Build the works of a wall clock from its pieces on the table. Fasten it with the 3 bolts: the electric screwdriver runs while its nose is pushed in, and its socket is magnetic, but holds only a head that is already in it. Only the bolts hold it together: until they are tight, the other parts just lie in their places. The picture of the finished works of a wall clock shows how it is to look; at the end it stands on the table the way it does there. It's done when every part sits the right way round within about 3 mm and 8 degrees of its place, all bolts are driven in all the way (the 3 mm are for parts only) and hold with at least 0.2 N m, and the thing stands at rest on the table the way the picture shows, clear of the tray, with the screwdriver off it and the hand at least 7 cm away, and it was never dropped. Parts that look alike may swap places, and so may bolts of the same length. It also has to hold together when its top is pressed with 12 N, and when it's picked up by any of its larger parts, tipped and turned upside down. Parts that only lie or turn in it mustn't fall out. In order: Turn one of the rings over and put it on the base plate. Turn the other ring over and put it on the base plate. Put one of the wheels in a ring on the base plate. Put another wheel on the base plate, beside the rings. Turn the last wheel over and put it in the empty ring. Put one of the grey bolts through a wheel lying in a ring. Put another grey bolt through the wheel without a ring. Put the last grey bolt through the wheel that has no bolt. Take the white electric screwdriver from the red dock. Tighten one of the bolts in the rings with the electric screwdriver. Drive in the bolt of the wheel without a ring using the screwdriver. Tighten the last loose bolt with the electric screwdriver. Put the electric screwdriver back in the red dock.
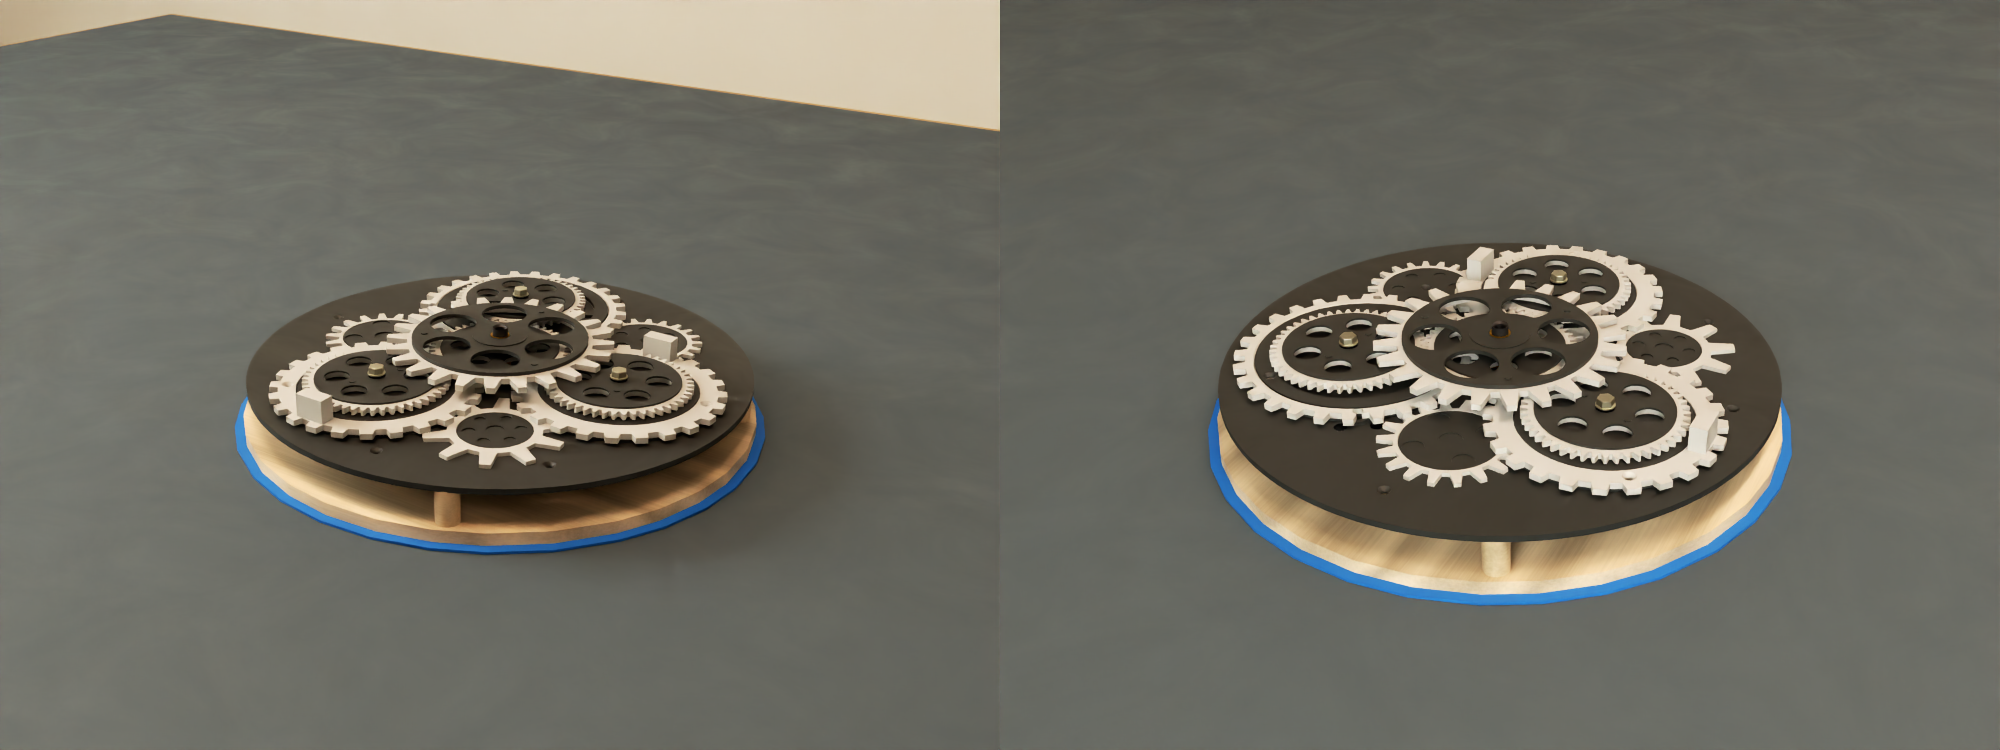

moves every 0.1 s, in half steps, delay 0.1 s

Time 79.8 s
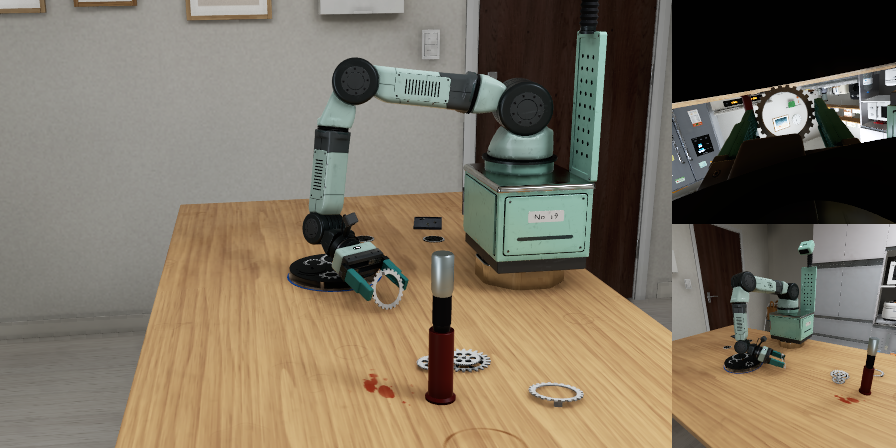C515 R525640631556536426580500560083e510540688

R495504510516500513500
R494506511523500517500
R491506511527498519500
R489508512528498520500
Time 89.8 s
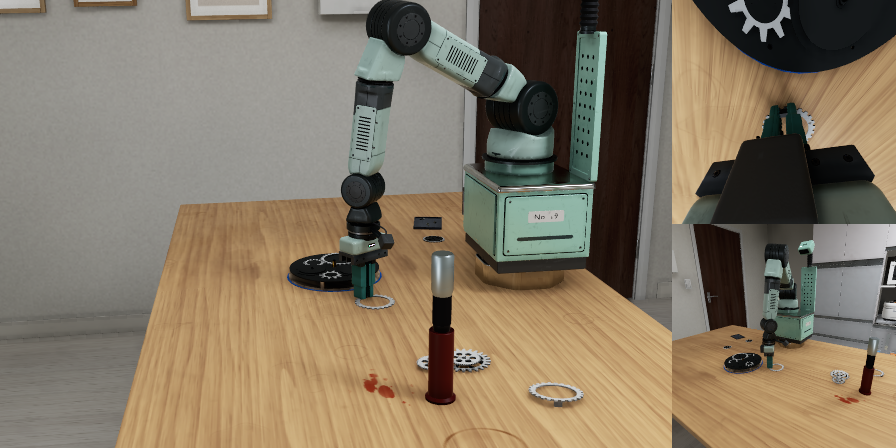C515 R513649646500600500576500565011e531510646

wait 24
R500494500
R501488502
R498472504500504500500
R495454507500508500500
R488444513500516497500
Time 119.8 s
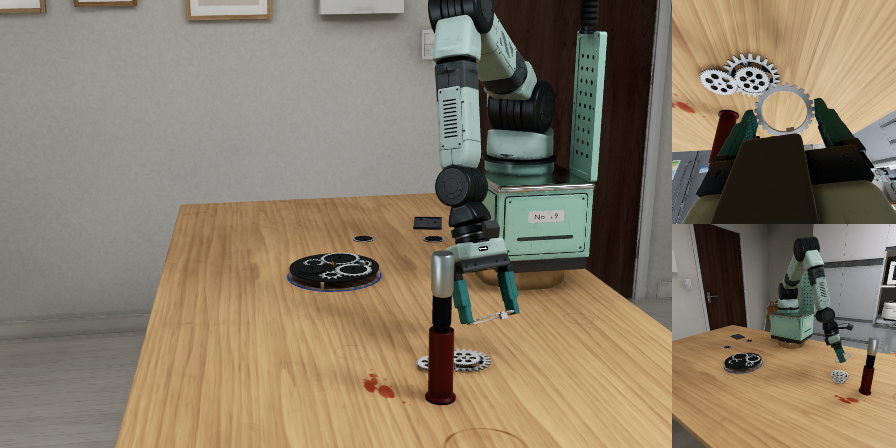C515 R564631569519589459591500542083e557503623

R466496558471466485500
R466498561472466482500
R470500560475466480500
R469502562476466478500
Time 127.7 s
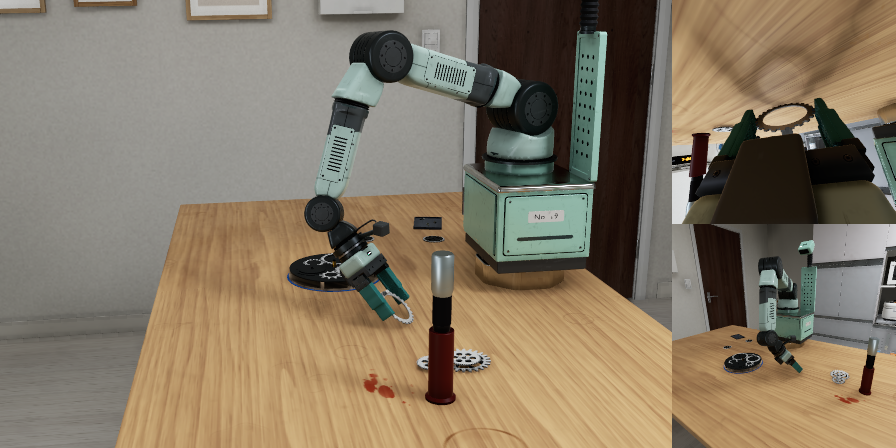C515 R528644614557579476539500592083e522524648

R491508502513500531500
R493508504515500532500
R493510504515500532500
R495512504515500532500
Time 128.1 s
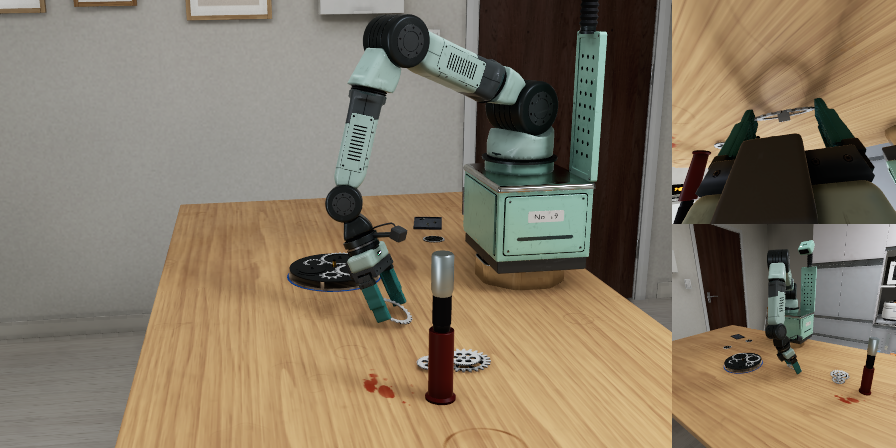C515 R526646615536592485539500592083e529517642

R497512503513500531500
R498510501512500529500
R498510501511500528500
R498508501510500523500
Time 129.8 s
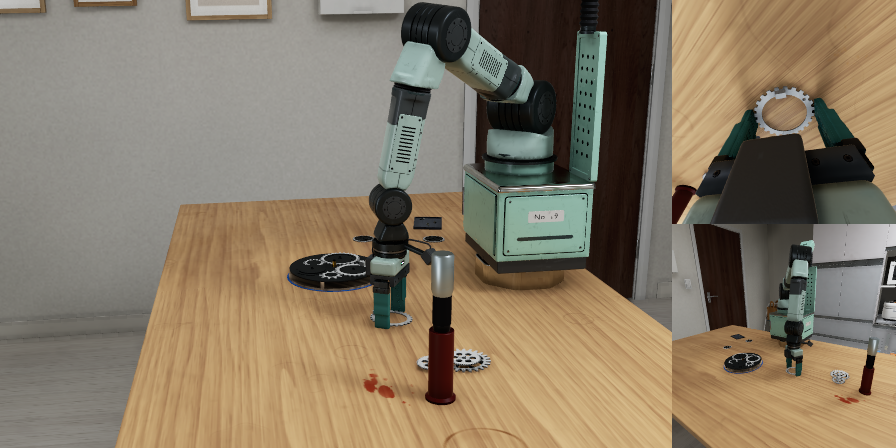C515 R525649616500600500539500592083e546512624

hold
hold
hold
R500496500
R500490500500500500497
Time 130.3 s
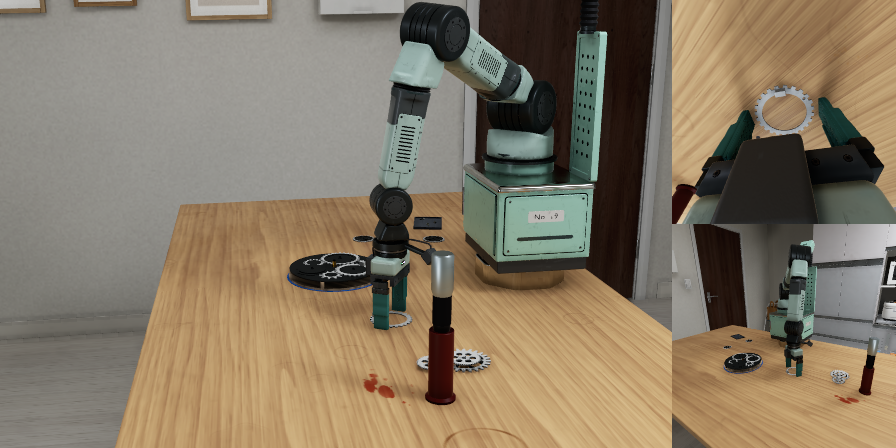C515 R525649616500600500539500592094e546512625

R494480505
R487472509502502499500
R476474512500506500497
R469482516500508500497
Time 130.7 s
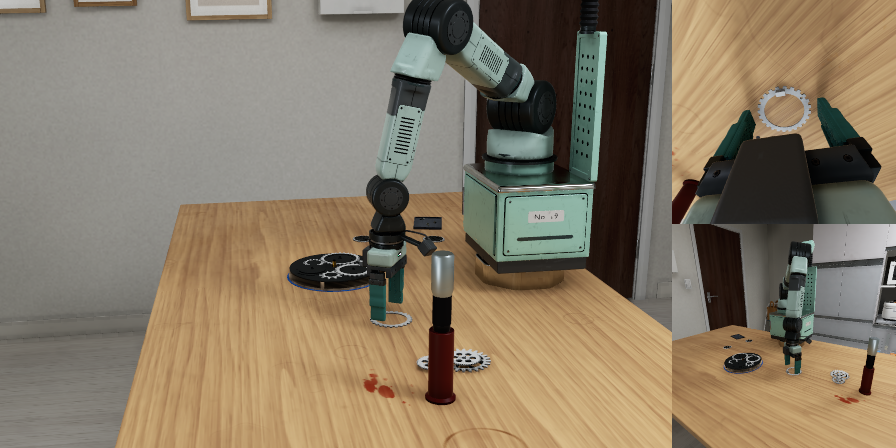C515 R523644617500600500540500592090e547509626

R470494518500508500500
R479504510500506500497
R487508506
R494508502500502500497
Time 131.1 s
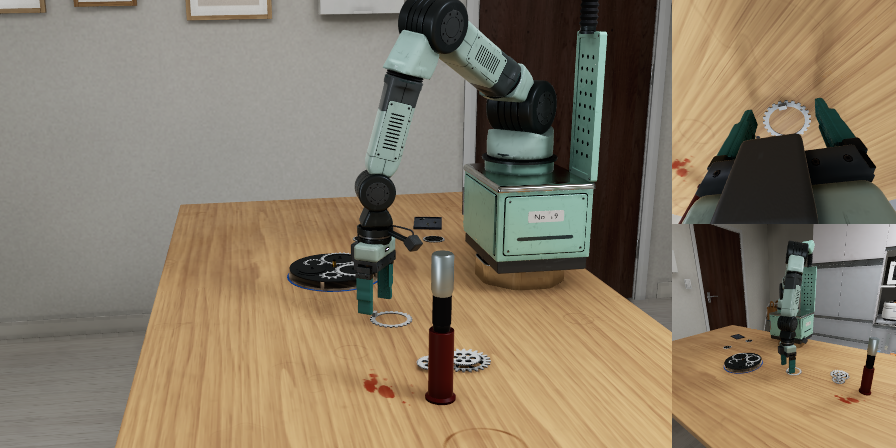C515 R517644620500600500545500589085e545508628

R500506500500500500500
R502502499500500500497
hold
R500500500500500500497
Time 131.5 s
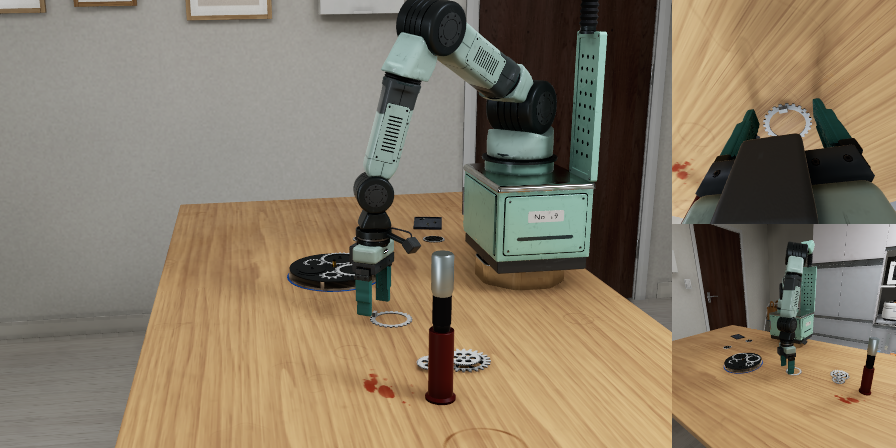C515 R517645620500600500545500589079e545509628

hold
R500500500500500500497
hold
R500500500500500500497
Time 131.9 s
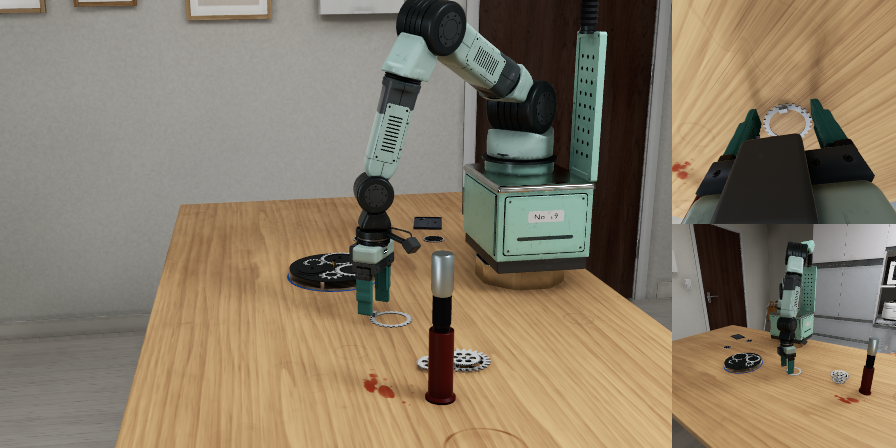C515 R517645620500600500545500589073e545509628

hold
R500500500500500500497
hold
R500500500500500500497
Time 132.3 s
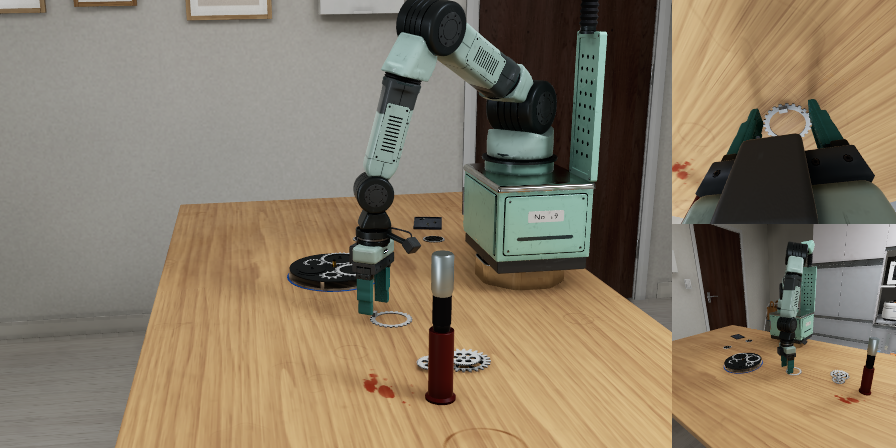C515 R517645620500600500545500589067e545509628

hold
R500500500500500500497
hold
R500500500500500500497
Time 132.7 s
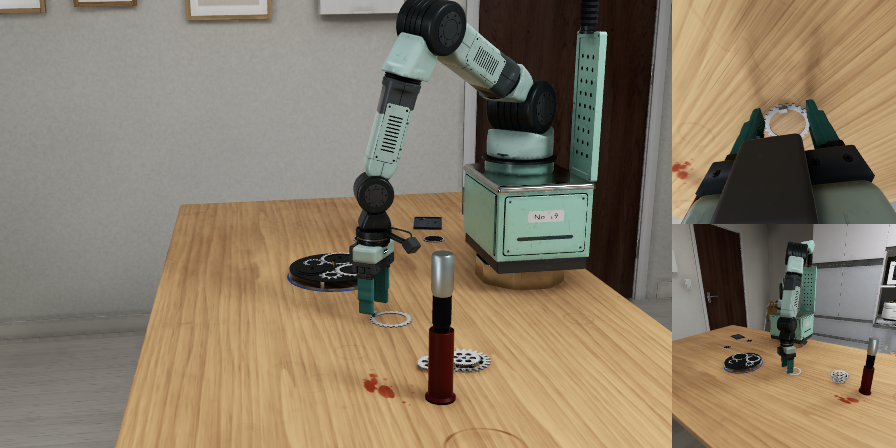C515 R517645620500600500545500589061e545509628

hold
R500500500500500500497
hold
R500500500500500500497
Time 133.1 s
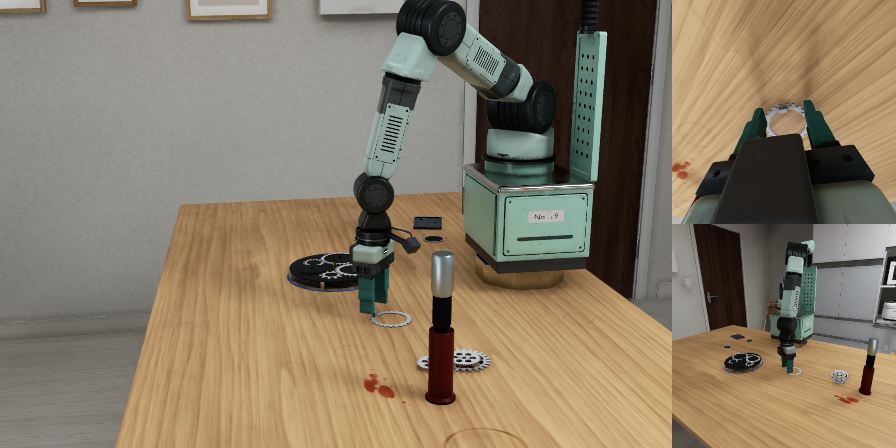C515 R517645620500600500545500589055e545509628

hold
R500500500500500500497
hold
R500500500500500500497
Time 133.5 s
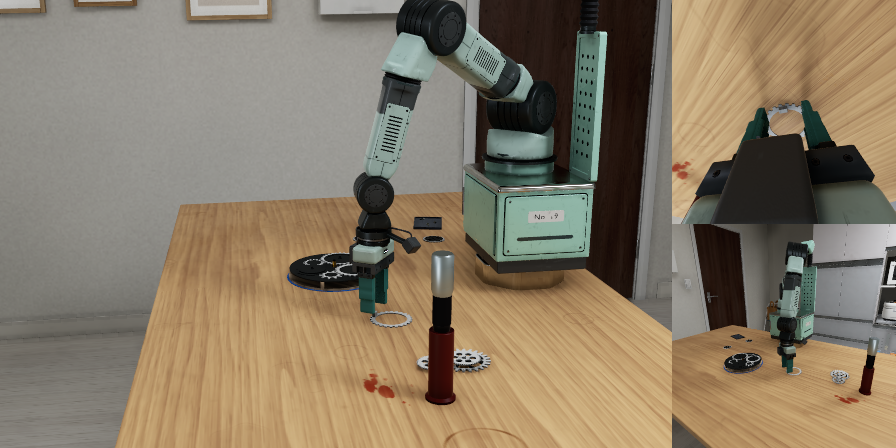C515 R517645620500600500545500589049e545509628

hold
R500500500500500500497
hold
R500500500500500500497
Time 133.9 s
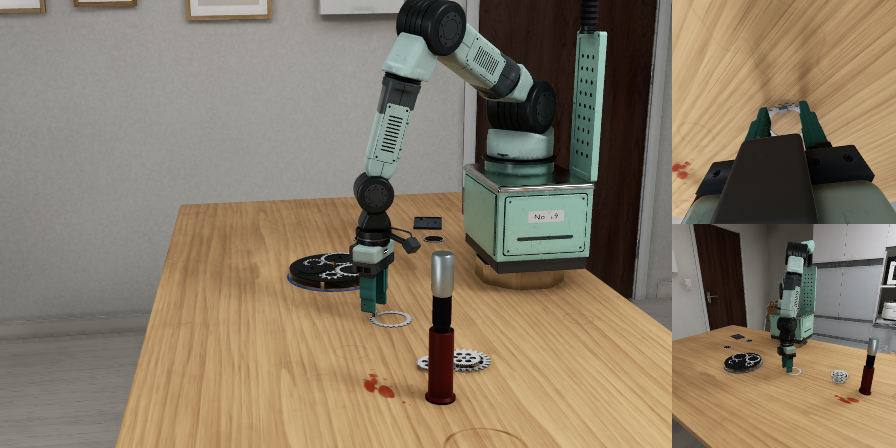C515 R517645620500600500545500589043e545509628

hold
R500500500500500500497
hold
R500500500500500500497
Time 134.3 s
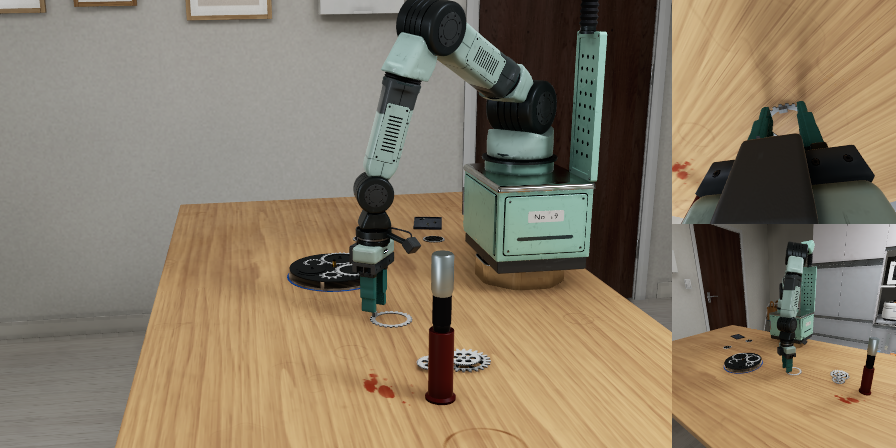C515 R517645620500600500545500589037e545509628

hold
R500500500500500500497
R500500500500500500492
R500502500500498500500
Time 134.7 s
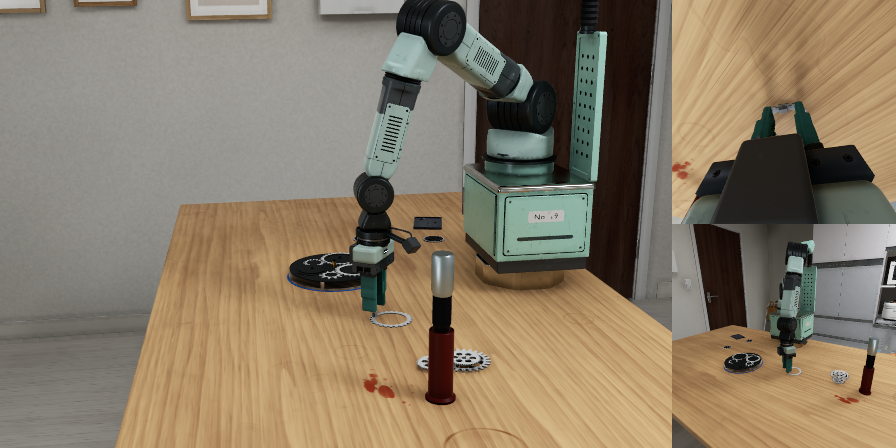C515 R517645620500600500545500589026e545509628

R502506499500496500500
R502512496500494500500
R502514496500492500500
R500510497500494500500
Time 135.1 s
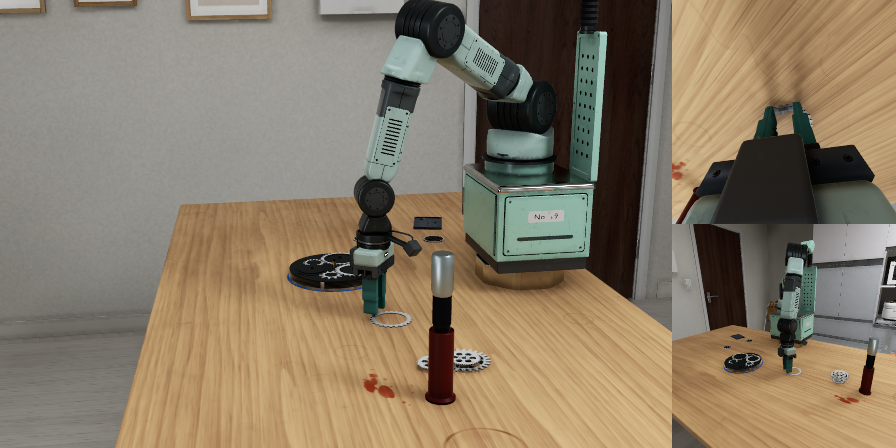C515 R517646619500600500542500591026e544511628

R500508500
R500506500500498500500
R500504500
R500504500
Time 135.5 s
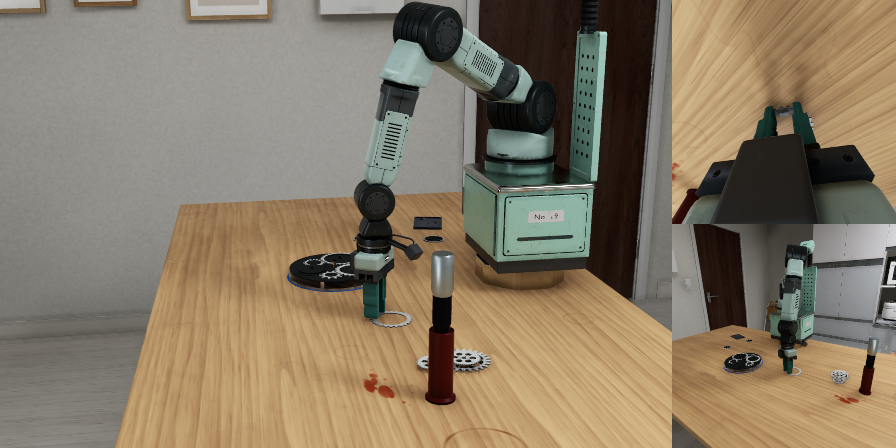C515 R517648619500600500540500592026e543512628

hold
hold
R500500500500500500474
hold
hold
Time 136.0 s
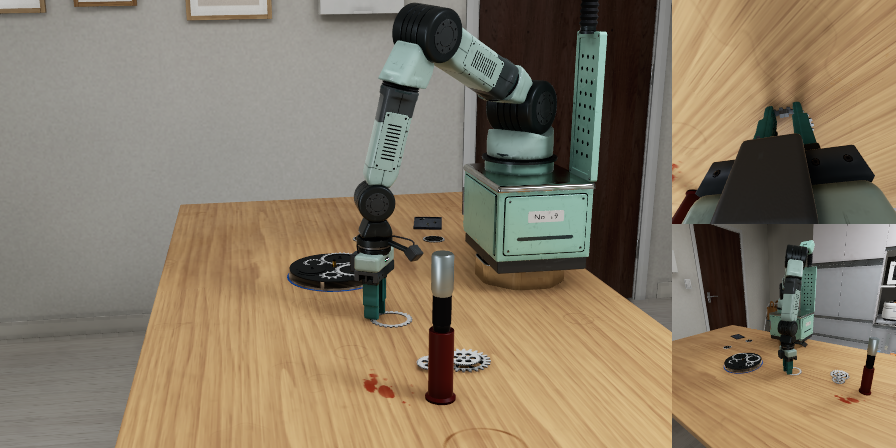C515 R517648619500600500540500592026e543513628

hold
hold
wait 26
R500496500
R500490500
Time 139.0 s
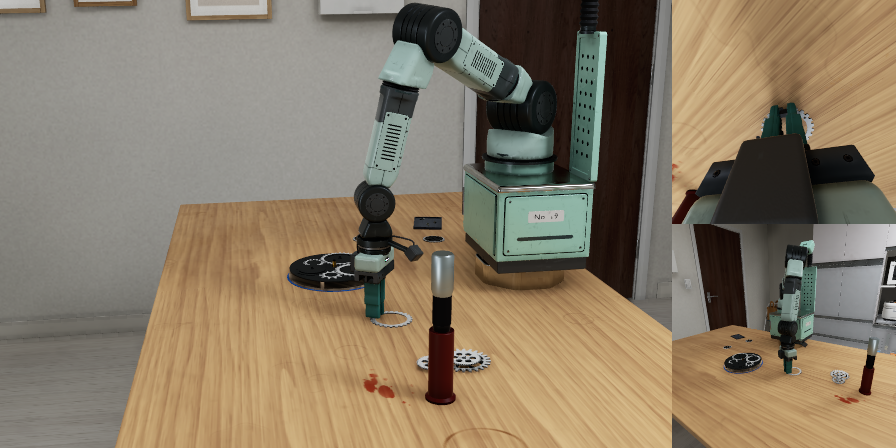C515 R517648619500600500540500592011e543513628

R495478504500496500500
R489464512500492500500
R483458526500482500500
R473464539500472500500
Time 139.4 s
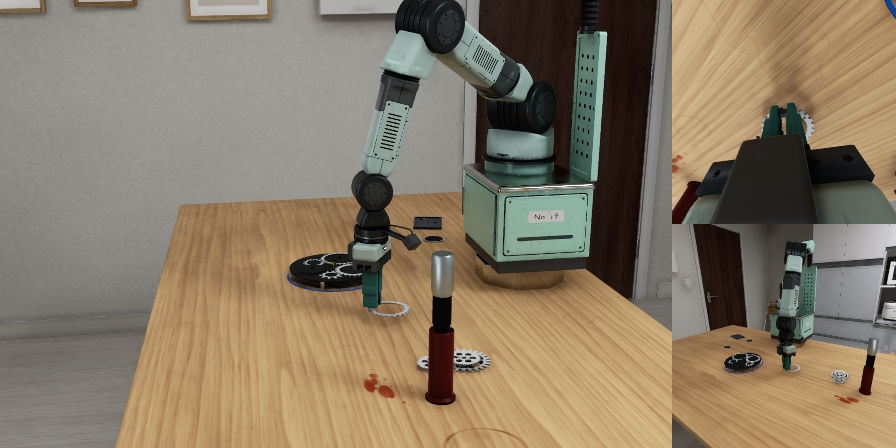C515 R516642621500600500535500594011e544509629

R467472550500464500500
R462476557500460500500
R460482558500460500500
R458486555500460500500
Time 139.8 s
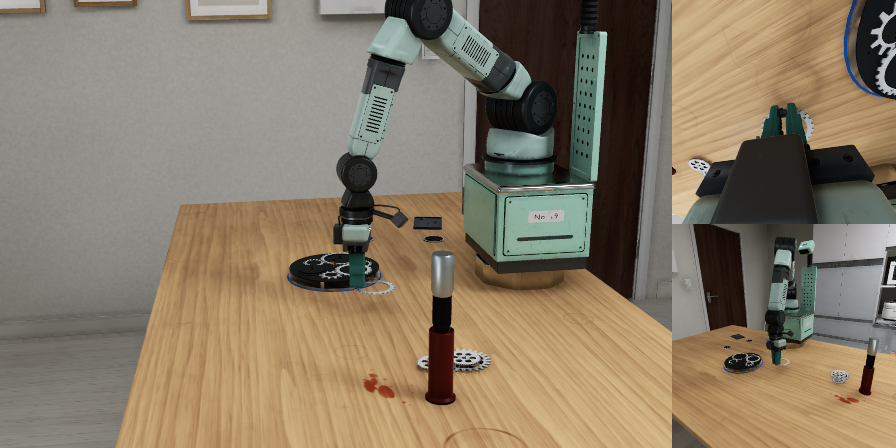C515 R508636632500600500508500600011e540503640

R455490558501458502500
R453492559501458502500
R455494558500458500500
R456496556500460500500
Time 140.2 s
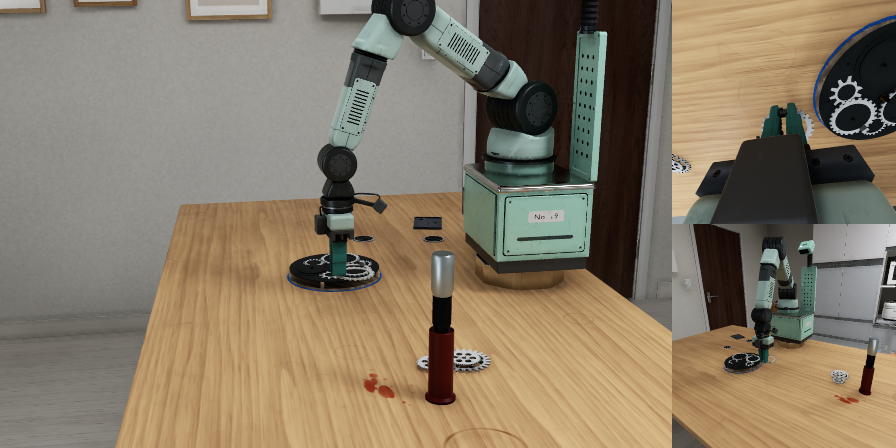C515 R498634645499600500476500597011e534502652

R461500555500460500500
R459502559500458500500
R459504557500460500500
R459504557501460502500
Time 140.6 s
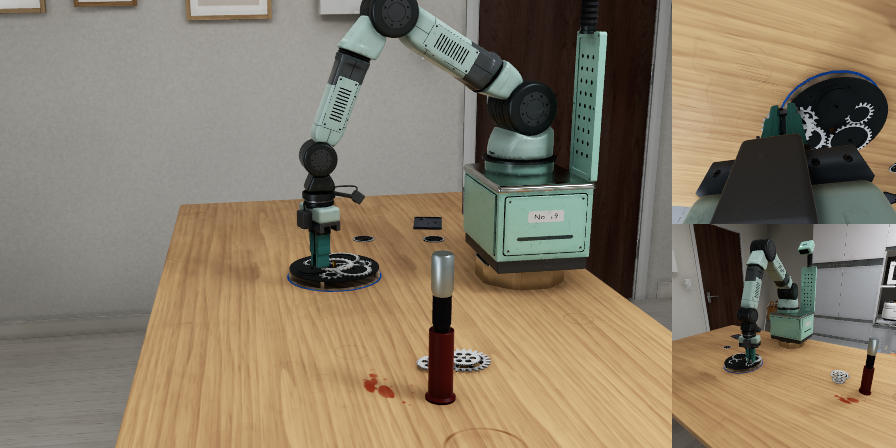C515 R489634658500600500447500585011e527503665

R459506554501462502500
R465512546500466500500
R475516535500474500500
R484520524498484501500
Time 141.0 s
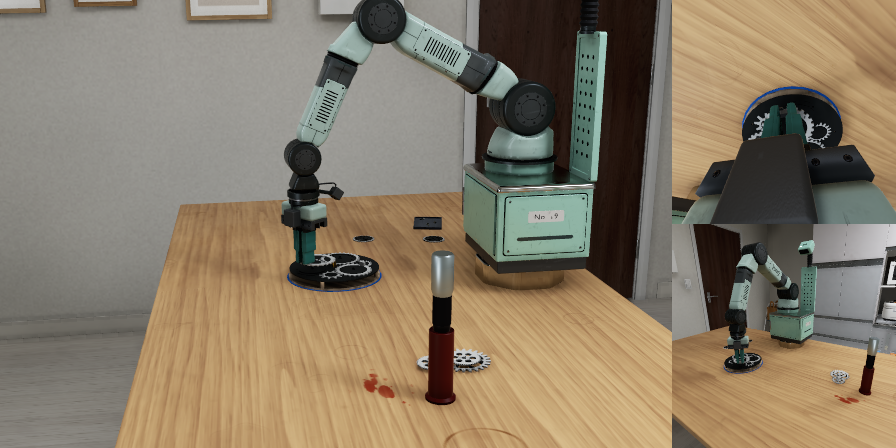C515 R481636668500600500426500567011e523507676

R491518513498492501500
R497514505
R498508501
hold
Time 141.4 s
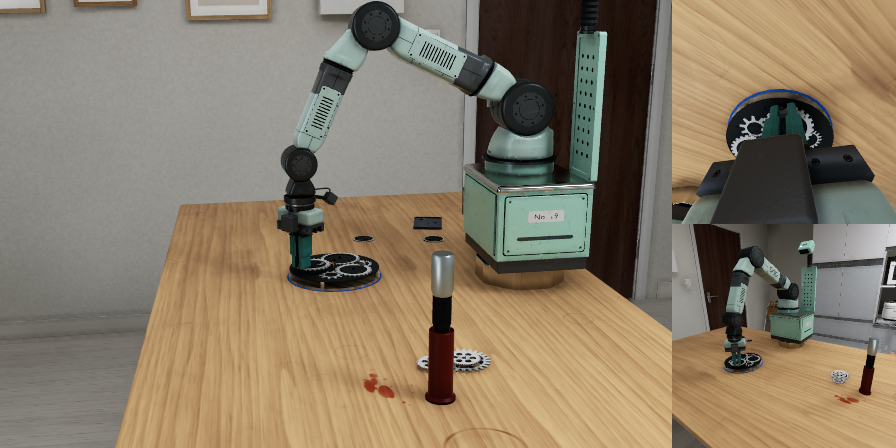C515 R479640671499600499422500563011e520511680

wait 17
R500502500
R499504498502500499500
R499508498
R500508500
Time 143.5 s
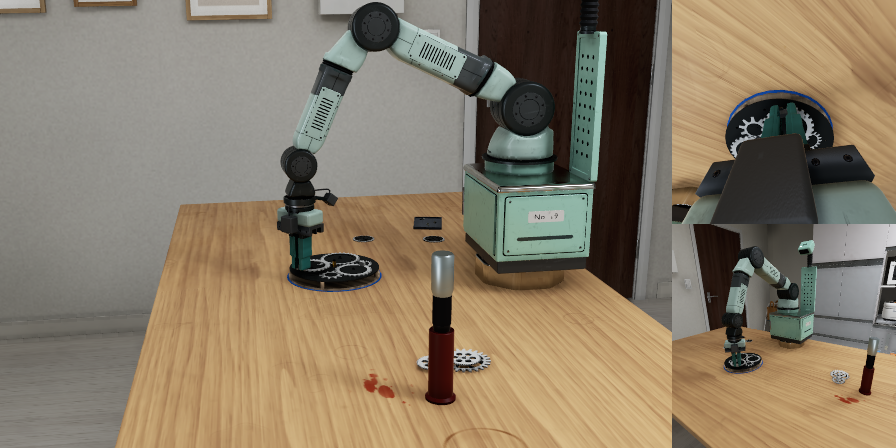C515 R479640671500600499422500563011e520511679

R501508502
R501508502
R500508500
R501506502
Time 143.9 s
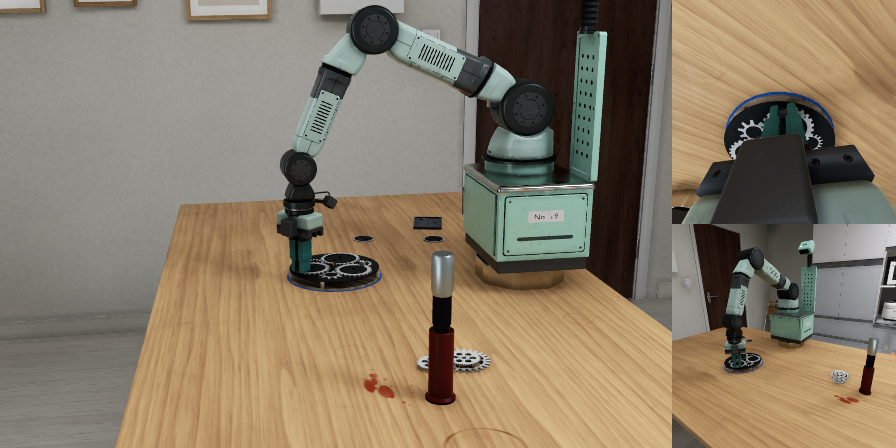C515 R479642671500600500422500563011e519513679

hold
hold
R503502503
hold
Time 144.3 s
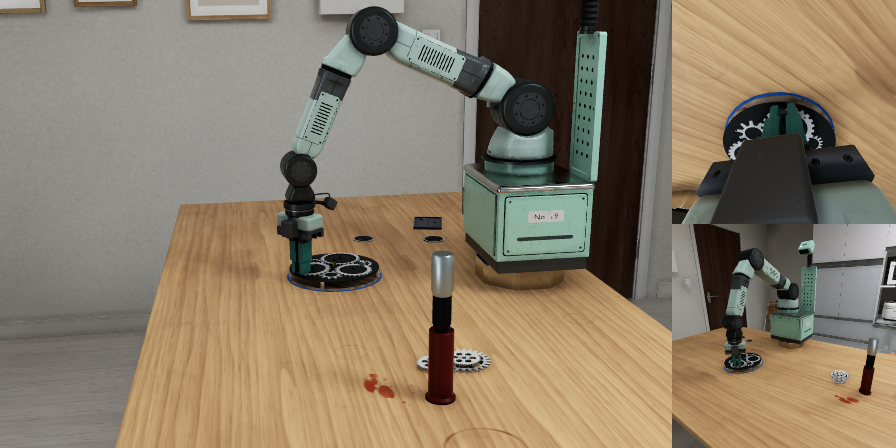C515 R479643671500600500422500563011e519513679

hold
hold
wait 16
R501502502502500499514
R501502502502500499511
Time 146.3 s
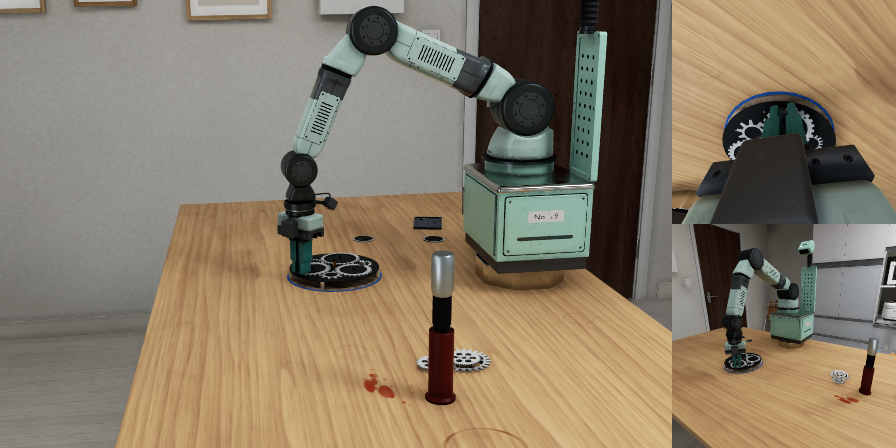C515 R479643671500600500422500563011e519513679

hold
hold
R500498500
R500496500
R500492500
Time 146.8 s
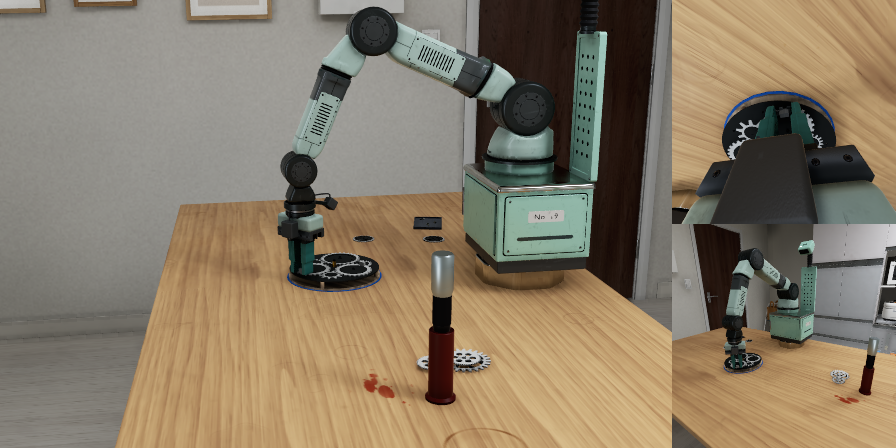C515 R479643671500600500422500563022e519513679

R500488500
R500488500
R500490500
R500494500
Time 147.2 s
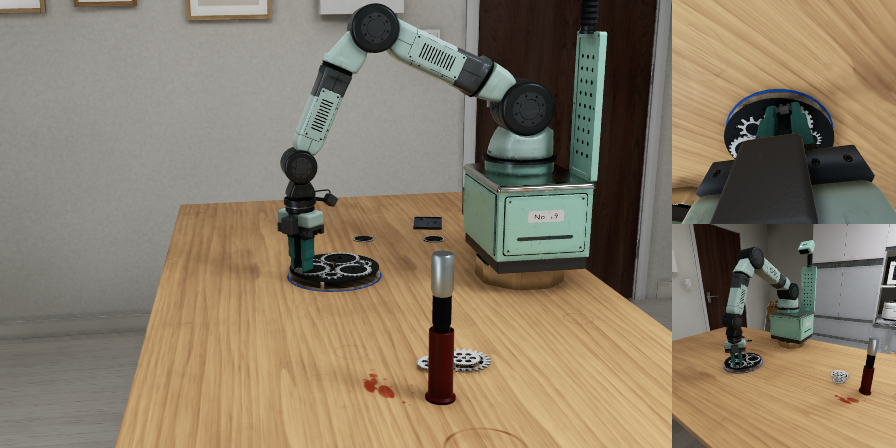C515 R479641671500600500422500563022e520511679

hold
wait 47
R500500500500500500540
R501494504500500500540
R504488507500500500540
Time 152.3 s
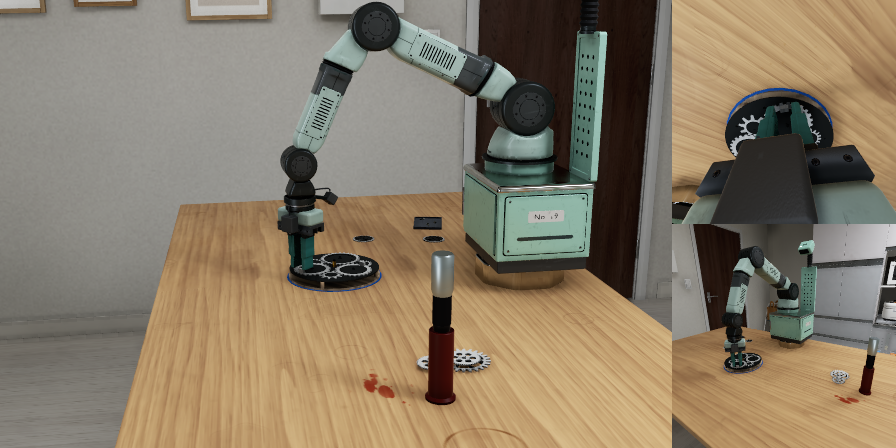C515 R480640672500600500422500563022e520511679

R510480521500502500540
R518472540500502500532e517470520
R528472563500504500500
R535478581500506500500
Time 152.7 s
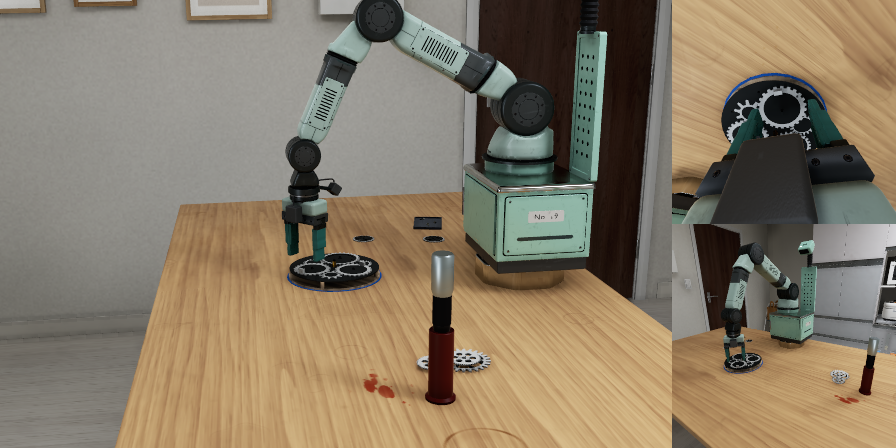C515 R482635678500600500423500564070e523507682

R538484586500506500500
R539486591500506500500
R543492595500506500500
R546496595500506500500
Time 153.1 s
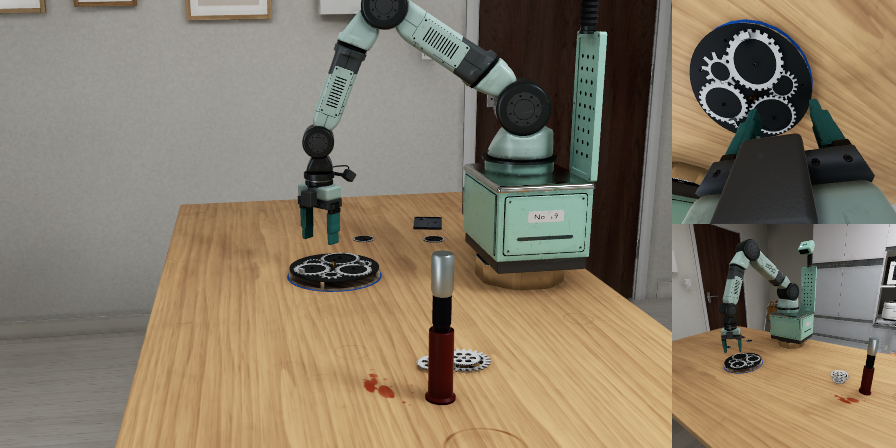C515 R491631698500600500426500567069e527500694

R544500594502508499500
R542502598502508499500
R541506597500506500500
R544508594500506500500
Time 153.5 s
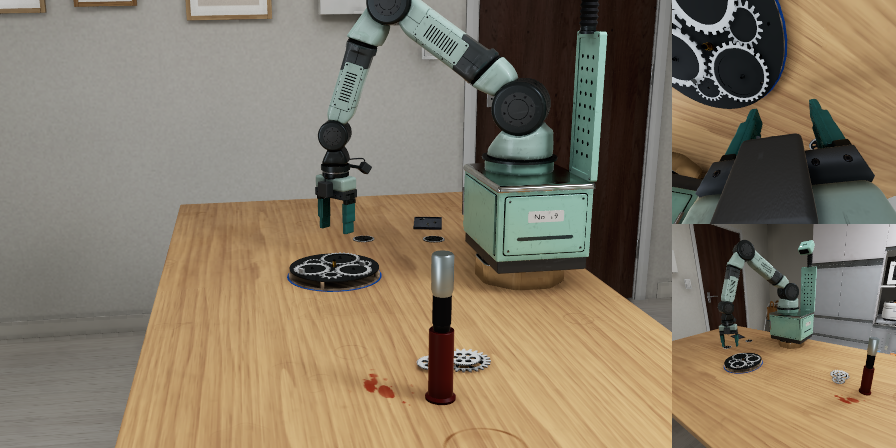C515 R500631719500600500430500571069e532498709

R543508592500508500500
R541510594500508500500
R540518595500506500500
R539522588502506499500
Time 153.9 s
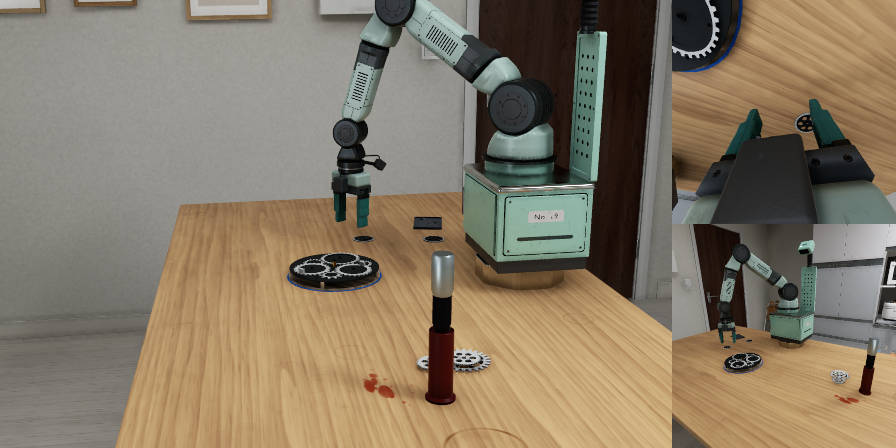C515 R509634740500600500434500575069e539500725

R535528581502506499500
R528536566500504500500
R518538545
R511534525500502500500
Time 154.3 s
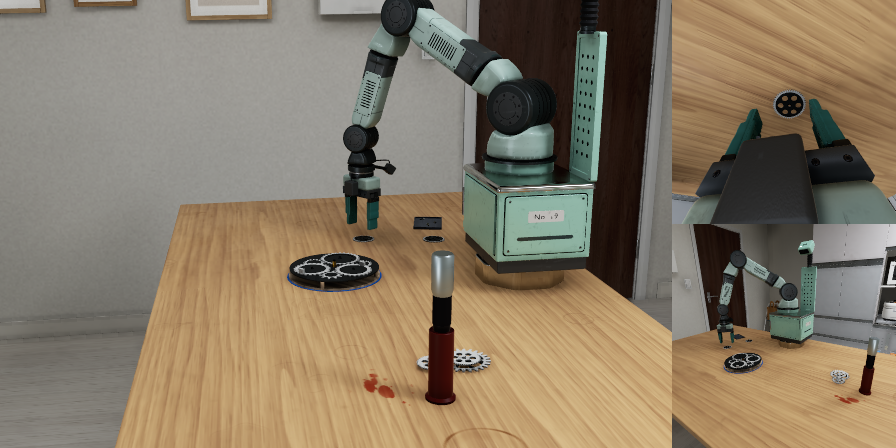C515 R516641756500600500436500577069e544506738

R504526510
R501516504
R500508503
hold
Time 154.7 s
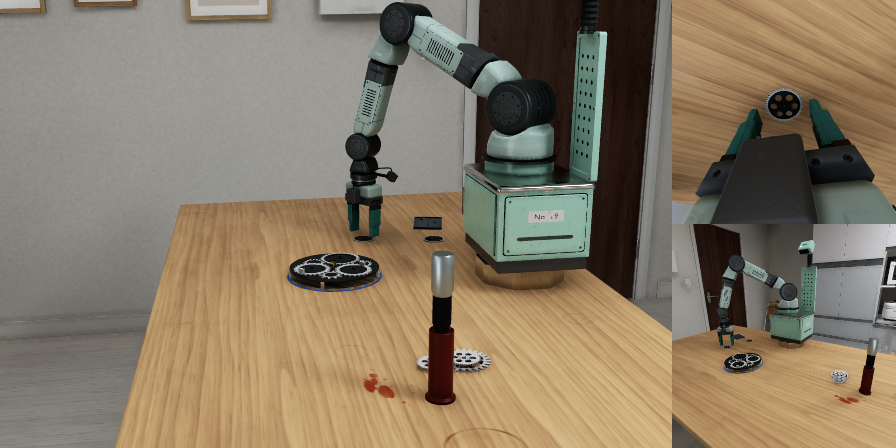C515 R517645758500600500437500577069e543511742

hold
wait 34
R500502500
R499504498
R499508498
